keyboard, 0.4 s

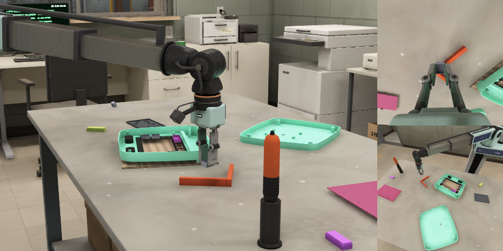R 43 388 1283, 1 100 4, -66 -3 75, 19. Base. Camera 473, 0 23 97, 100 1 0

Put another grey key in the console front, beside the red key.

> a24 f2 w89 i1 e7 x3
